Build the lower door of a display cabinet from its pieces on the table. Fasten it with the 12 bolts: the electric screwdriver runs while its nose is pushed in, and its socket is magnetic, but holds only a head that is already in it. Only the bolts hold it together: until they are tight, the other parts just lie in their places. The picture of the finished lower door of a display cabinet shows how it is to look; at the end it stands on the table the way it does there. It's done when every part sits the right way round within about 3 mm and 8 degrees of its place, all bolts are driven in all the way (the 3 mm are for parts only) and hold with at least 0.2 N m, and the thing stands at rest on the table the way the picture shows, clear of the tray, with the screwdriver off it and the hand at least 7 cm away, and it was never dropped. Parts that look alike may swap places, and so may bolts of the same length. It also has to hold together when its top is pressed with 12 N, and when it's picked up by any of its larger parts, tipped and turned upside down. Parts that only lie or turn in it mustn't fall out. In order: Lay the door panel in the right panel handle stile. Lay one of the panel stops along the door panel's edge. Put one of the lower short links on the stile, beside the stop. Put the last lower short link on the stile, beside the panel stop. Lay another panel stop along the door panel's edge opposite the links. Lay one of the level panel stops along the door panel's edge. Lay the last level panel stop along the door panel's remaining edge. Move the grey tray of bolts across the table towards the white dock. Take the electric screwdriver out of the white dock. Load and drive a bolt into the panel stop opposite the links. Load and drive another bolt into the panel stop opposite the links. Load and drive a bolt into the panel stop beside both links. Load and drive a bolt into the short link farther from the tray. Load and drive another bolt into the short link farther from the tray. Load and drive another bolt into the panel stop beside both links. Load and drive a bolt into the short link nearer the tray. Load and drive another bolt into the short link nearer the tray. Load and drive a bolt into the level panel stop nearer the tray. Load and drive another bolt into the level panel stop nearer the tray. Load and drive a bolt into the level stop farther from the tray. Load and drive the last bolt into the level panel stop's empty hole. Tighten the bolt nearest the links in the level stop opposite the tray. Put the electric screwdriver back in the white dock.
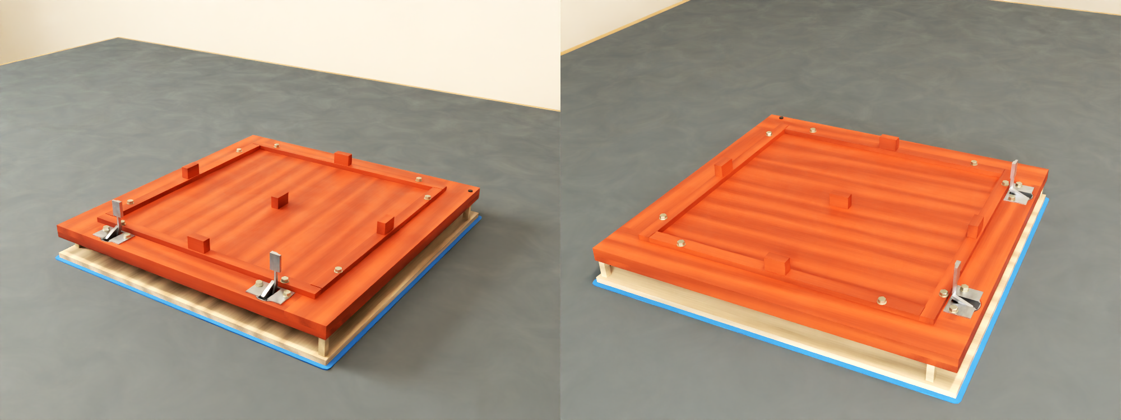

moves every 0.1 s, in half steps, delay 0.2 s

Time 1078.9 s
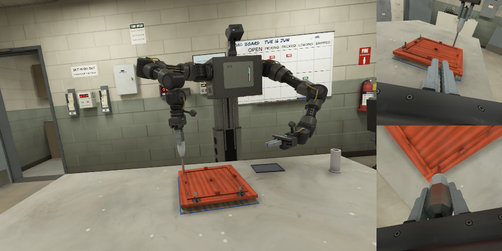C510 R486557459501600500473500404034e447459497 L594571464405507470470500595006e690517514

hold
hold
hold
hold
hold
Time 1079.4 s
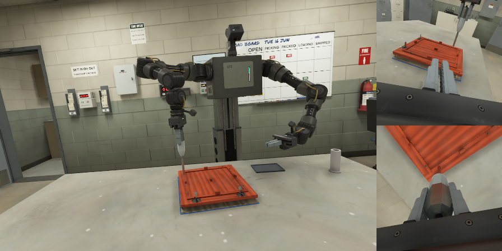C510 R486557459501600500473500404034e447459497 L594571464405507470470500595006e690517514

hold
hold
hold
hold
hold
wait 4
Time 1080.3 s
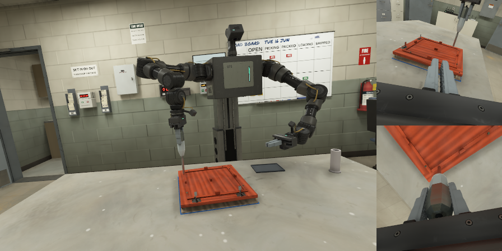C510 R486557459501600500473500404034e447459497 L594571464405507470470500595006e690517514

hold
hold
R503496501
hold
R503498501
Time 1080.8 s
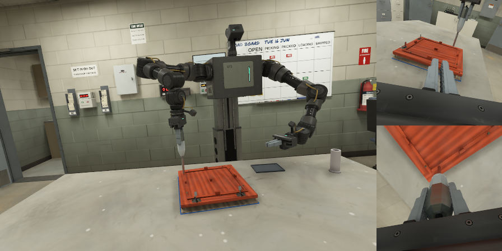C510 R486557459501600500473500404034e447459497 L594571464405507470470500595006e690517514

R502500499
R502502499
R500502500
hold
R501498502
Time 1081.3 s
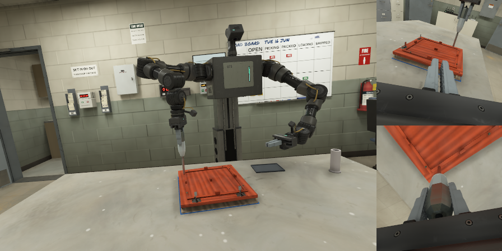C510 R487557459501600500473500404034e448460497 L594571464405507470470500595006e690517514

hold
R500496500
hold
hold
hold
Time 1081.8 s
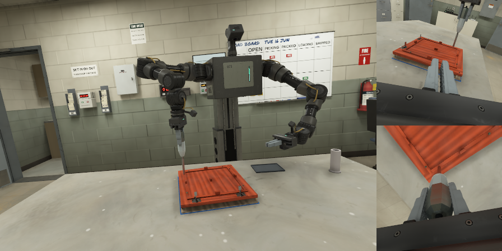C510 R486557459501600500473500404034e448460497 L594571464405507470470500595006e690517514

hold
hold
hold
hold
hold
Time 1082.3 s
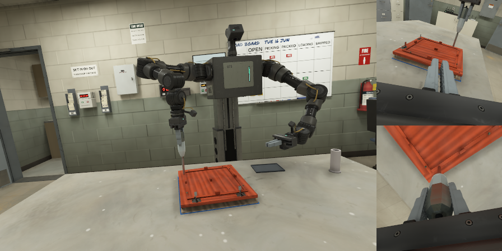C510 R486557459501600500473500404034e447460497 L594571464405507470470500595006e690517514

hold
hold
hold
hold
hold
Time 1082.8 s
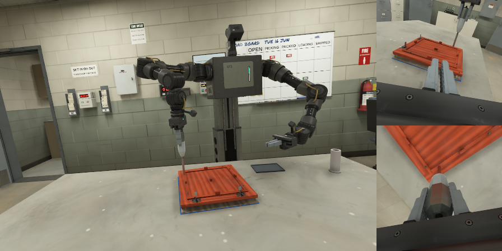C510 R486557459501600500473500404034e447460497 L594571464405507470470500595006e690517514

hold
hold
hold
hold
R501500502
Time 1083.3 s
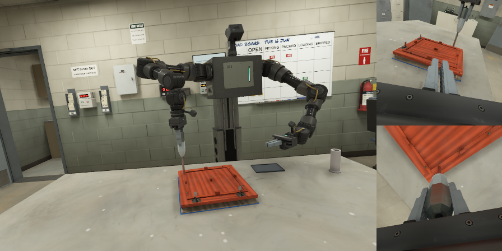C510 R486557459501600500473500404034e447460497 L594571464405507470470500595006e690517514

R501502502
R501504502
hold
R500506500
hold
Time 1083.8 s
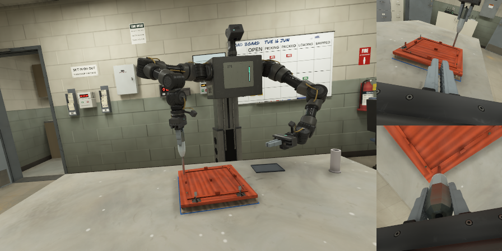C510 R487558459501600499473499404034e447460497 L594571464405507470470500595006e690517514

R500506500
hold
hold
hold
R498504501
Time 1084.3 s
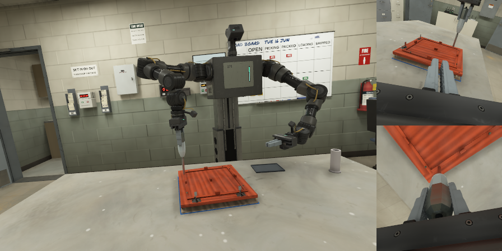C510 R487558459501600499473500404034e448460497 L594571464405507470470500595006e690517514

hold
hold
hold
R500506500
hold
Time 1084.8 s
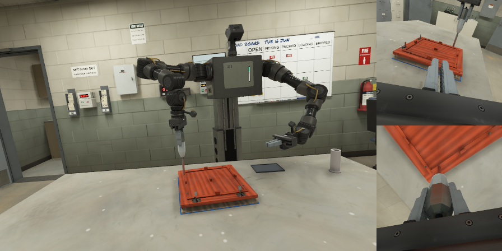C510 R486558459501600499473499404034e447460497 L594571464405507470470500595006e690517514

Re497512504
Le500500500
Re495512504
hold
hold
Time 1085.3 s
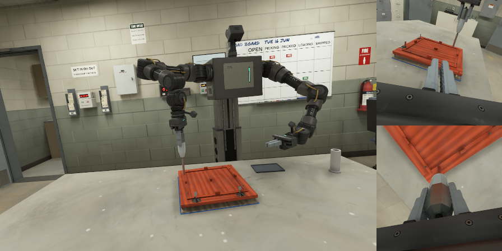C510 R487558459501600499473500404034e447461497 L594571464405507470470500595006e690517514

R499504498
hold
hold
hold
R500504500
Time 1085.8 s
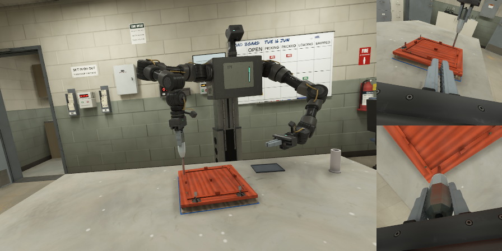C510 R486559459501600500473500404034e447462497 L594571464405507470470500595006e690517514

hold
hold
hold
R500506500
hold
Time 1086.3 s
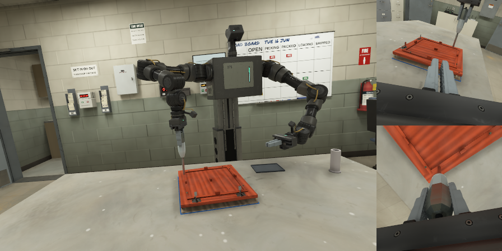C510 R487559459501600500473500404034e447462497 L594571464405507470470500595006e690517514

R500506500
hold
hold
hold
R500506500
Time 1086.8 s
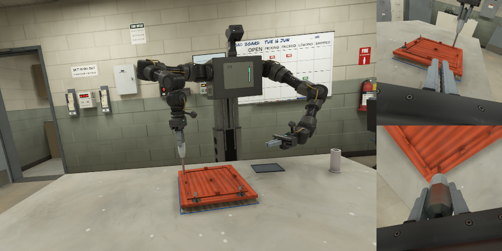C510 R487559459501600500473500404034e447462497 L594571464405507470470500595006e690517514

hold
hold
hold
R500506500
hold
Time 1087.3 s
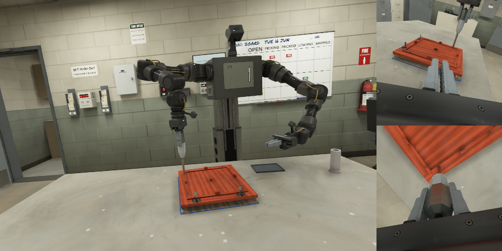C510 R487559459501600499473500404034e447462497 L594571464405507470470500595006e690517514

hold
hold
R500506500
hold
hold
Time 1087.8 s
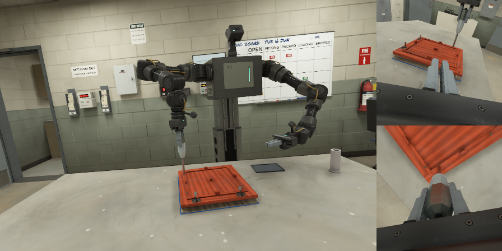C510 R487559459501600500473500404034e447462497 L594571464405507470470500595006e690517514

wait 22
R500504500
R500500500
R500490500
R500478500
R500460500
R500444500
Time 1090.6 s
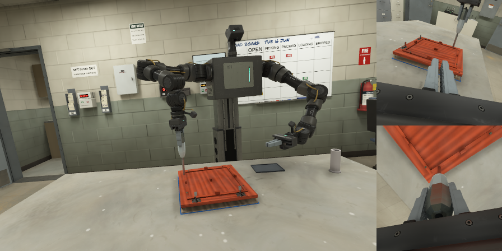C510 R486558459501600499473500404034e447462498 L594571464405507470470500595006e690517514

R503444492
R504452476
R504470452
R506488424
R509498407e552488442
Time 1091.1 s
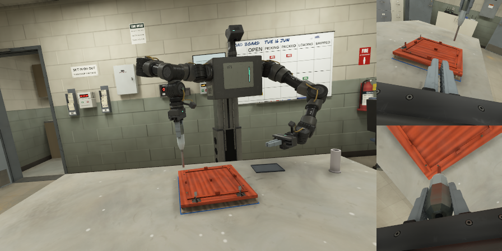C510 R487547456501600499473500404034e448457497 L594571464405507470470500595006e690517514

R512502404
R511502402
R508504401
R507506404
R506512415
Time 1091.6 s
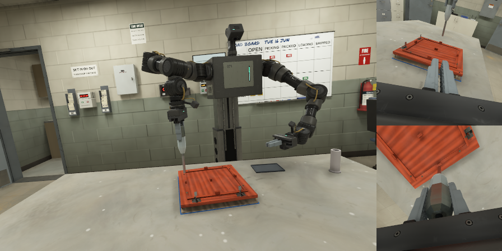C510 R489547432501600500472501404034e464457481 L594571464405507470470500595006e690517514

R504518438
R503524463
R499528485
R498528496
R498524501
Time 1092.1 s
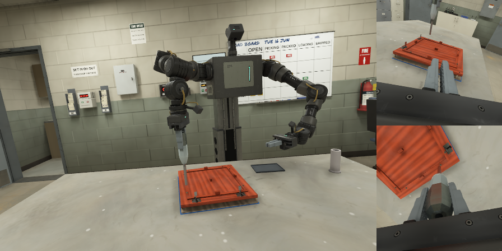C510 R490552415501600500472500404034e478462472 L594571463405507470470500595006e690517514

R501516502
hold
hold
R501496502
hold
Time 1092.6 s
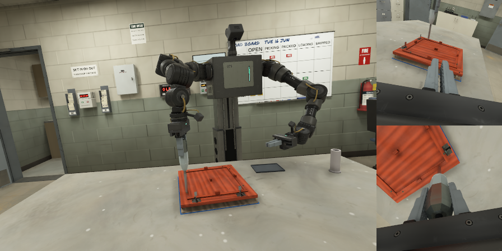C510 R490557415501600500472500404034e478464472 L594571463405507470470500595006e690517514

hold
hold
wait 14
R500498500
R500502500
R501504502e500496500
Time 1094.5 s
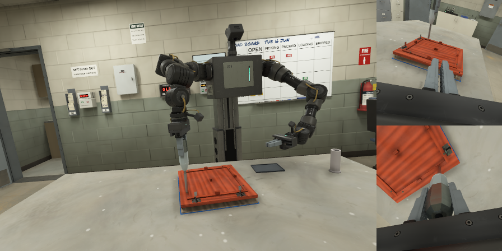C510 R490557415501600500472500404034e478464472 L594571464405507470470500595006e690517514

R501504502 Le502500499
R501502502
hold
R501502502
hold
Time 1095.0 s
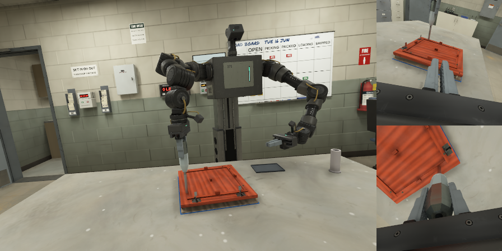C510 R490558415501600500472500404034e479463471 L594571463405507470470500595006e690517514

R500502500
R500504500
hold
hold
hold
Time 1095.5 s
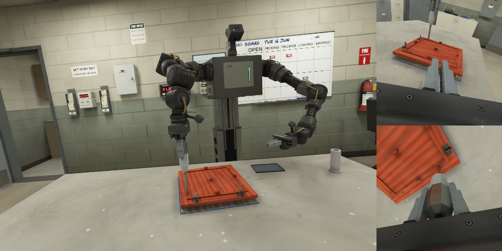C510 R490559416501600500472500404034e479464471 L594571464405507470470500595006e690517514

hold
hold
hold
hold
hold
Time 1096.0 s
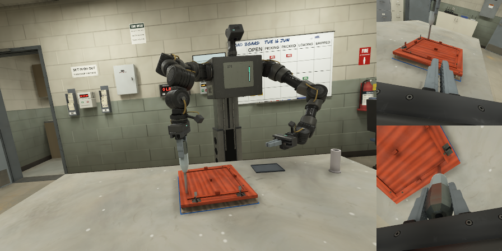C510 R490559416501600500472500404034e479464471 L594571464405507470470500595006e690517514

hold
hold
hold
hold
hold
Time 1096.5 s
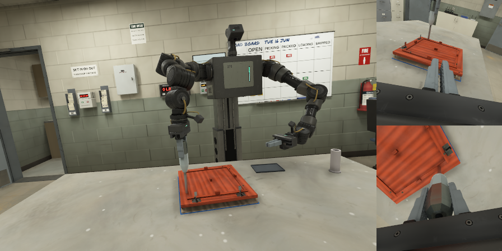C510 R490559416501600500472500404034e479464471 L594571464405507470470500595006e690517514

hold
hold
hold
hold
hold
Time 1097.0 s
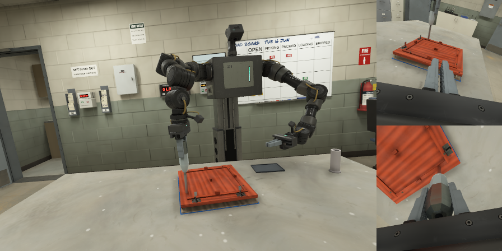C510 R490559416501600500472500404034e479464471 L594571464405507470470500595006e690517514

hold
hold
hold
hold
hold
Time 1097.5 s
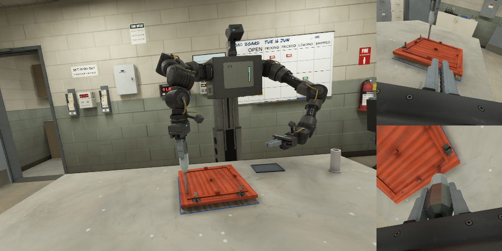C510 R490559416501600500472500404034e479464471 L594571464405507470470500595006e690517514

hold
R501504502
R501506502
hold
R500506500
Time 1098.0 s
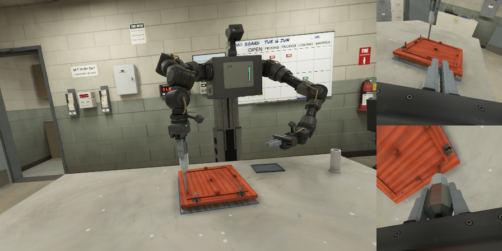C510 R490559416501600499472500404034e479464471 L594571464405507470470500595006e690517514

R500506500
hold
R500506500
hold
hold
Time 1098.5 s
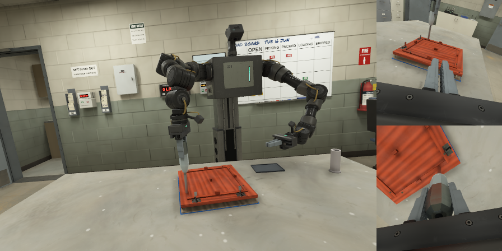C510 R490559416501600499472500404034e479464471 L594571464405507470470500595006e690517514

R500506500
R500508500
hold
hold
R500508500
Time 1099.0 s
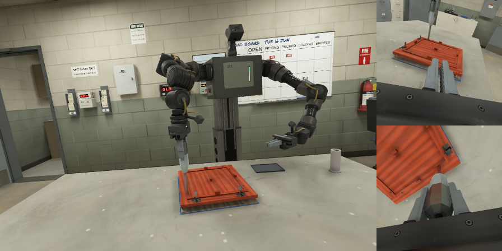C510 R490559416501600499472500404034e479464471 L594571464405507470470500595006e690517514

hold
hold
hold
hold
hold
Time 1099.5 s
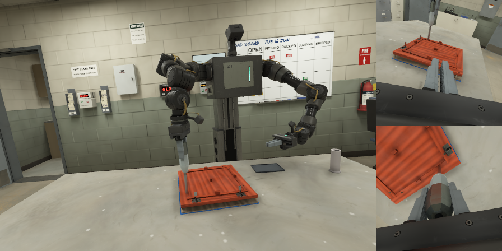C510 R490559416501600499473500404034e480464471 L594571464405507470470500595006e690517514

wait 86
R500502500
R500496500
R500486500
R500474500
R500454500
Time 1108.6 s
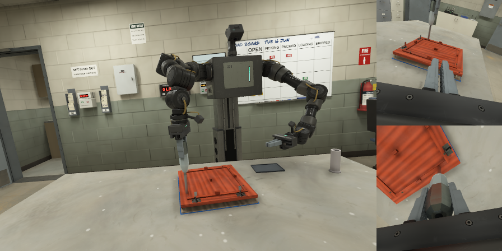C510 R490559416501600500472500404034e479464471 L594571464405507470470500595006e690517514

R501446502
R500448504
R501456502
R500468500
R501480497
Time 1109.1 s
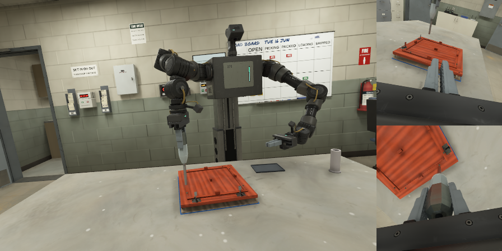C510 R490548416501600499472500404034e477458472 L594571464405507470470500595006e690517514

hold
hold
R501496502
hold
hold
hold
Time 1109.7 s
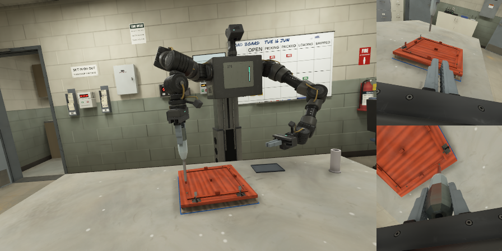C510 R490545415501600500472500404034e477456473 L594571464405507470470500595006e690517514

B500500502
R512496497 L508500503500498500500 B500500511
R531496485500496500500 L521500503500496500500 B500500524
R557496475500490500500 L540500505500492500500 B500500537
R575496471500488500500 L553500508500488500500 B500500548
R578496474498488501500 L553500513500488500500 B500500558
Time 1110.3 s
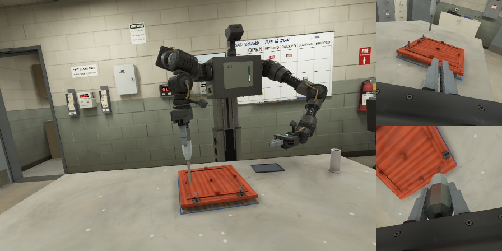C510 R497545411502600500476500403034e483456468 L599571464406507466465500594006e693517518

R568496481498490501500 L544500514498490501500 B500500565
R554494488498492501500 L534498515498492501500 B500500571
R541496494500494500500 L526498512500494500500 B500500575
R532496498500496500500 L520498510500496500500 B500500576
R522498500 L512500507500496500500 B500500575
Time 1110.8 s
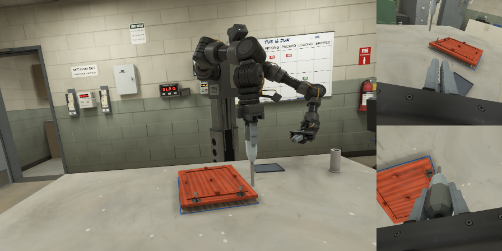C510 R563545393502600500511500401034e540458445 L640571478424507436435501576006e715516561

R508496503 B500500573
R490496502 L493498499500502500500 B500500566
R472494498500502500500 L485498492500504500500 B500500558
R457496494500506500500 L476498483500506500500 B499500548
R447498490500508500500 L473498475500508500500 B499500539
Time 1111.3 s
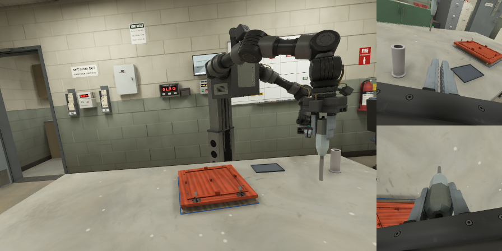C510 R618545396501600500538500408034e578458439 L668571498445507417417500556006e717516596

R436498486499510498500 L471498472500510500500 B500500526
R429496485501510497500 L468498469500510500500 B501500513
R422498484502510499500 L466500465500510500500
R430498487500510500500 L467500467500510500500
R452496492500508500500 L476500478500508500500
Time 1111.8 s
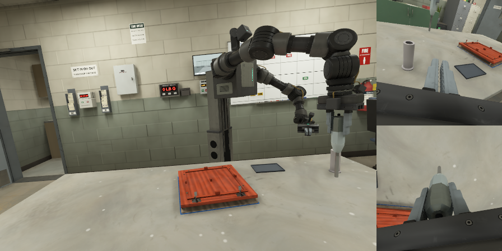C510 R624545398502600500541499409034e578457435 L671571502447507415415500553006e714517601

R475494499 L488498493
hold
R499496503 L503500501
hold
hold
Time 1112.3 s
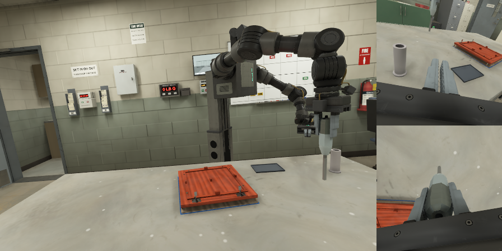C510 R613545395502600500537500407034e567457433 L666571496443507418418500557006e711517596

hold
hold
hold
hold
hold
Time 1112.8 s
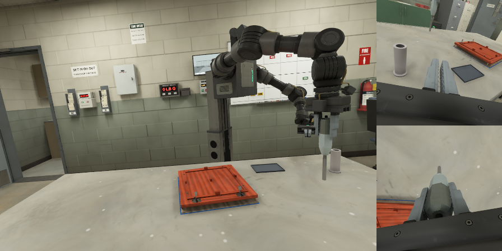C510 R613545395502600500537500407034e567457433 L666571496443507418418500557006e711518596

hold
hold
hold
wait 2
R502496504
R509494509500496500500
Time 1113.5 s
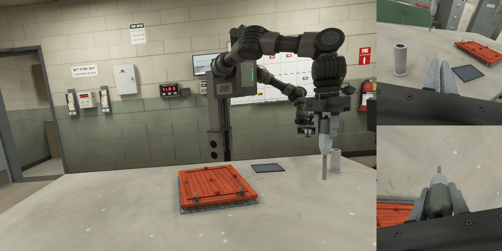C510 R613545395501600500537500407034e567457433 L666571496443507418418500557006e711518596

R518492520500492500500
R532490536500486500500
R545488552500480500500
R559486565500476500500
R570482573500472500500
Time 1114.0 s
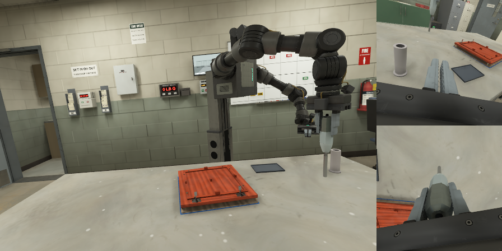C510 R619544402501600500545500411034e569456433 L666571496443507418418500557006e711518596

R576482577500470500500
R574482578500470500500e552482515
R574482578500470500500
R574482576502470499500
R573484578502468499500
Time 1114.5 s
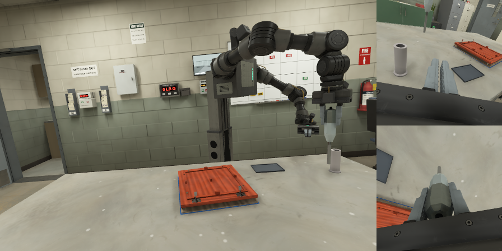C510 R636541419501600500565500424034e579453435 L666571496443507418418500557006e711517596

R575484579500468500500
R575484579500468500500e571484537
R575486579500470500500
R575486579500470500500
R573486574500472500500
